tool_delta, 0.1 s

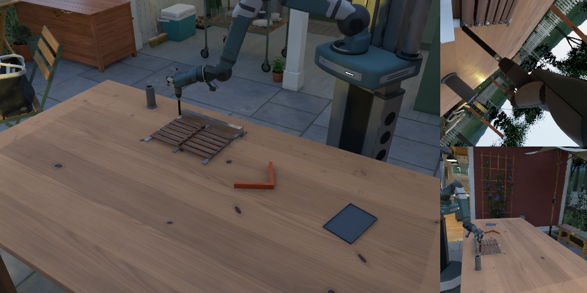R -224 700 1571, -74 9 66, -66 8 -75, 0, tips 35 64 103, 20 37 68, 5 36 69. Base. Camera 880, -1 55 83, 100 1 0

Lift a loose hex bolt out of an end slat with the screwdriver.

R504514486497499500500t500502499i500508490m501508488 B500500500
